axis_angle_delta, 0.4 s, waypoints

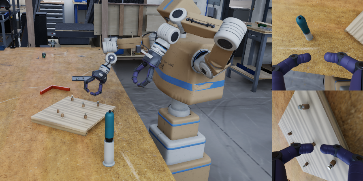R 490 -176 837, 61 22 -76, -76 -9 -64, 11, tips 0 -15 128, 0 12 128. L 428 322 1058, 53 0 -85, 0 -100 0, 23, tips 0 20 130, 0 -19 131. Base. Camera 867 1303 1440, -38 -85 -35, -92 39 5

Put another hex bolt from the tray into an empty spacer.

right position: -2.4 -6.0 -0.2; rotation: 0.49 0.39 -0.78 31.8; gripper: 1.8; thumb: 0.0 -0.2 0.2; index: 0.0 0.5 0.3
left position: 0.0 0.0 0.0; gripper: 2.3; thumb: 0.0 0.0 0.0; index: 0.0 0.0 0.0
base: 0.0 0.0 0.0
